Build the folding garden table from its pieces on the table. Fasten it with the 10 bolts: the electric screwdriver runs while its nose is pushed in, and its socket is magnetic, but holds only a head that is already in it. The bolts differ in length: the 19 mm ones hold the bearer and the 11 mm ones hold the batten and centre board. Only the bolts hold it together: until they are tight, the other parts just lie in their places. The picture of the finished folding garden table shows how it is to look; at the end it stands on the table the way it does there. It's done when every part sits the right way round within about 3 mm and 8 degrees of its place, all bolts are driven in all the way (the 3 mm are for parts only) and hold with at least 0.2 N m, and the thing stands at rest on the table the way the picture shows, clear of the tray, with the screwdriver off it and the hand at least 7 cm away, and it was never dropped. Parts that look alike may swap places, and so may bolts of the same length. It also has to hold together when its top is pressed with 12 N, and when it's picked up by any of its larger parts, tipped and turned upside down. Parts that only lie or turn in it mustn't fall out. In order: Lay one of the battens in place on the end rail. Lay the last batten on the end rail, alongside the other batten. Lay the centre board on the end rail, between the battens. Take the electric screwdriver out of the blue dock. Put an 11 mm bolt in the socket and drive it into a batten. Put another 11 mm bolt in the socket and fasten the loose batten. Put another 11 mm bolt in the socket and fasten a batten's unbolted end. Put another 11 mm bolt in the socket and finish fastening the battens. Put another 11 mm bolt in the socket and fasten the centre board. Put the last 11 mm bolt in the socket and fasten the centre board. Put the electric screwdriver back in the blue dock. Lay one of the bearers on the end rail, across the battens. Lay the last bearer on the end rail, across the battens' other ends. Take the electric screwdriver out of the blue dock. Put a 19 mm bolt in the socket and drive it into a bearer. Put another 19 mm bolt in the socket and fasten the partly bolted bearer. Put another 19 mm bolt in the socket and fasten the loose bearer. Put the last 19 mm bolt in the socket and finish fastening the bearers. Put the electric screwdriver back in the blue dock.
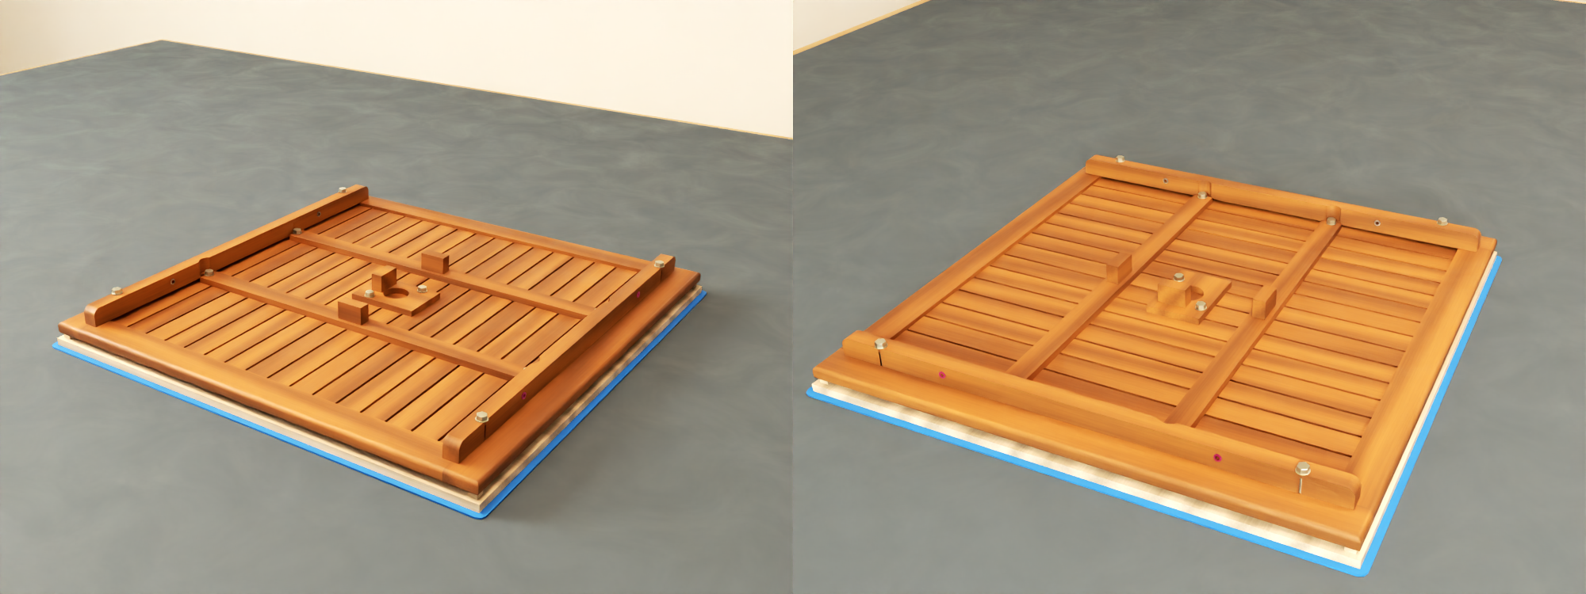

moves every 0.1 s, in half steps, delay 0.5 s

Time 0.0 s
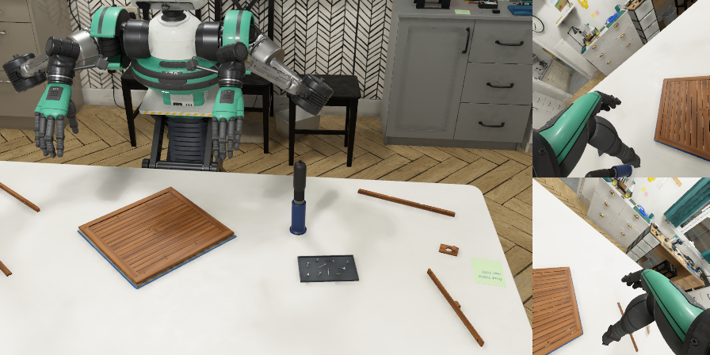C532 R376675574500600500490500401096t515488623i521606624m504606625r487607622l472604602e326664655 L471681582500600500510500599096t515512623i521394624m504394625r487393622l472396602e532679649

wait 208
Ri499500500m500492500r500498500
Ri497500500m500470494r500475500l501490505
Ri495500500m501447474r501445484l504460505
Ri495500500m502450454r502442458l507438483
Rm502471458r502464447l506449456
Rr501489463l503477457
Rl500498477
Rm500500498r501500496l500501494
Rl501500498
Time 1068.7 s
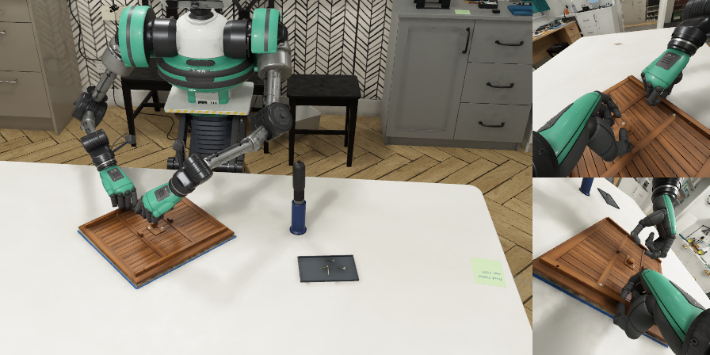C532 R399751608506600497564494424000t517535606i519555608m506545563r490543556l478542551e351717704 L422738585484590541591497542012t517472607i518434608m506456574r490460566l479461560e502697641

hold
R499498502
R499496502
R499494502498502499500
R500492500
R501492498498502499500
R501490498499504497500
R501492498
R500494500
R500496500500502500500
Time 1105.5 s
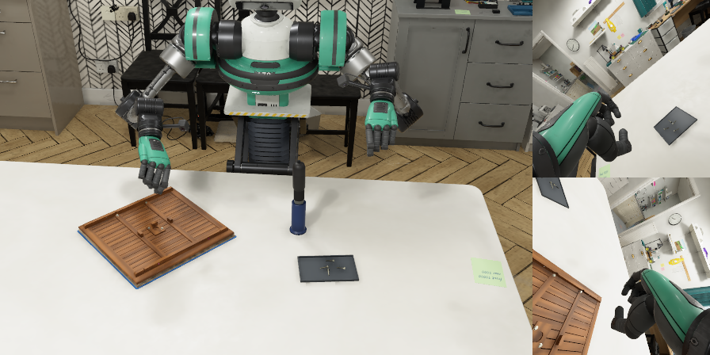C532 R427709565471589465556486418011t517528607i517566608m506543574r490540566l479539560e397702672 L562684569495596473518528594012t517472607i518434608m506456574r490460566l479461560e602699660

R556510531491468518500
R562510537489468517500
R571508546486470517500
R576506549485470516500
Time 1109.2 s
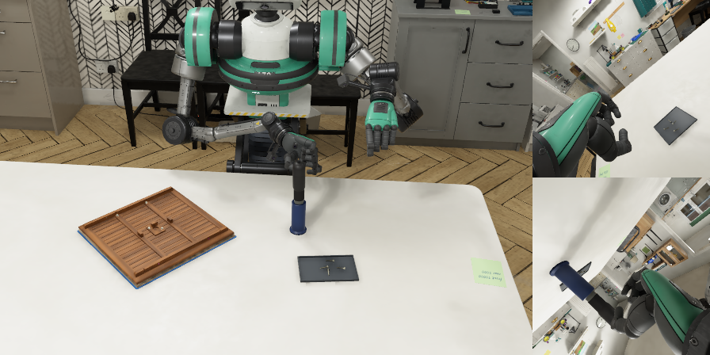C532 R523716604489505401598520490012t517528608i517567610m506543575r490540566l479539560e429725684 L562684569495596473518528594012t517472607i518434608m506456574r490460566l479461560e602699660

Rr500512498l500516494
Rm500505500l501507496
hold
hold
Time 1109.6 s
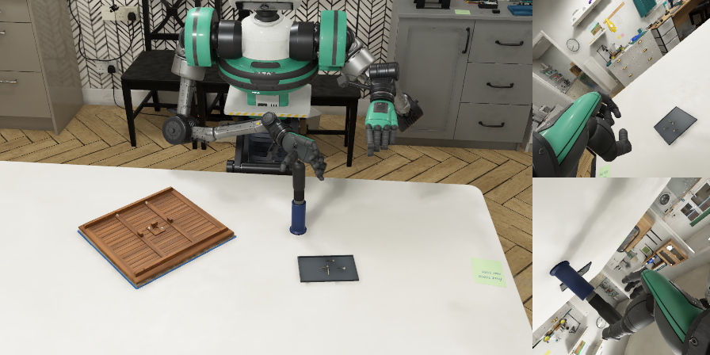C532 R523716604489505401598520490094t517491624i520605624m504595626r487588624l473577610e429725684 L562684569495596473518528594012t517472607i518434608m506456574r490460566l479461560e602699660

hold
hold
hold
hold
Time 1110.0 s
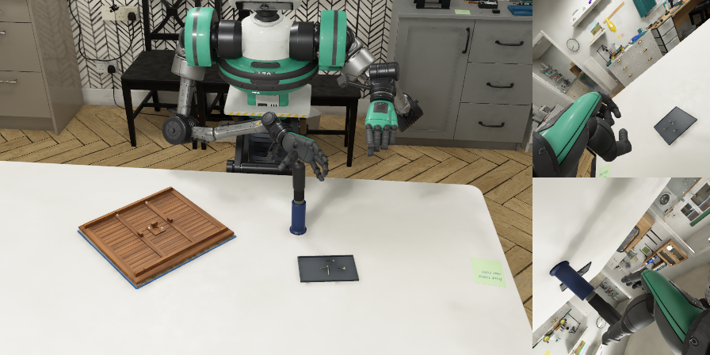C532 R523716604489505401598520490096t515488623i521605625m504606626r487606622l472603603e429725684 L562684569495596473518528594012t517472607i518434608m506456574r490460566l479461560e602699660

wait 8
R498500492
R498500482
R495500463
R492500447
R490502434
R490502431
R491502432
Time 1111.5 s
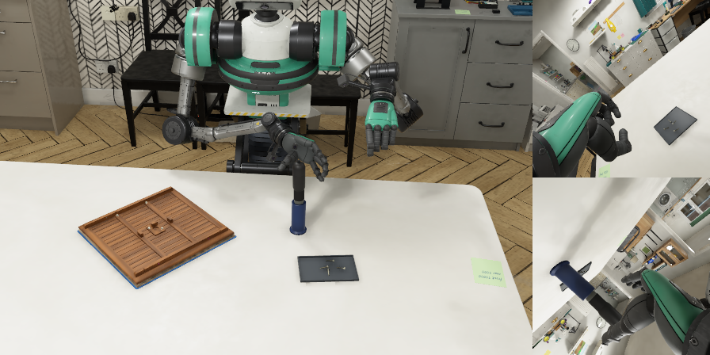C532 R523717603489505401598520490096t515488623i521605625m504606626r487606622l473601604e429725684 L562684569495596473518528594012t517472607i518434608m506456574r490460566l479461560e602699660

R493502434
R494500439
R494500446
R496500459
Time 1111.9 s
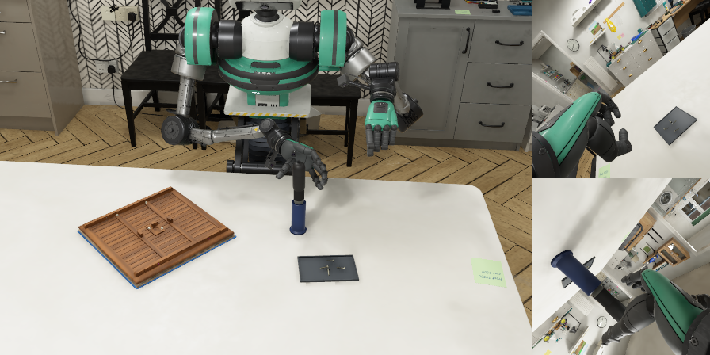C532 R522717594489505401598520490096t515488623i521605625m504606626r487606622l473601604e430723679 L562684569495596473518528594012t517472607i518434608m506456574r490460566l479461560e602699660

R496502469
R497500479
R496500488
hold
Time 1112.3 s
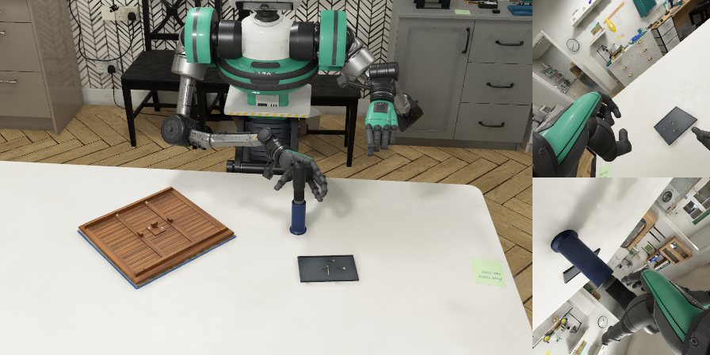C532 R520717580489505401598520490096t515488623i521605625m504606626r487606622l473601604e431720672 L562684569495596473518528594012t517472607i518434608m506456574r490460566l479461560e602699660

R498500499
hold
hold
hold
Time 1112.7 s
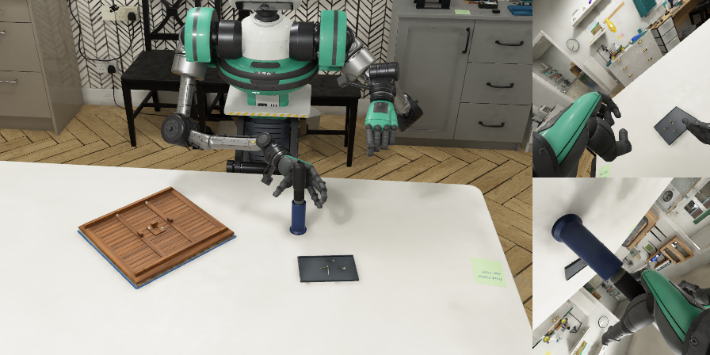C532 R520718573489505401598520490096t515488623i521605625m504606626r487606622l473601604e432718668 L562684569495596473518528594012t517472607i518434608m506456574r490460566l479461560e602699660

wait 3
Rt502506502i500487503m500496500
Rt509527504i500454495m500474497r500483501l499498501
Rt515552497i499437467m501440471r501446488l502469505
Rt514563482i500456440m501442449r503433457l505441488
Rt508546480i500488448m501468448r503454442l506442456
Rt503526483i500504473m500492471r502486453l509473447
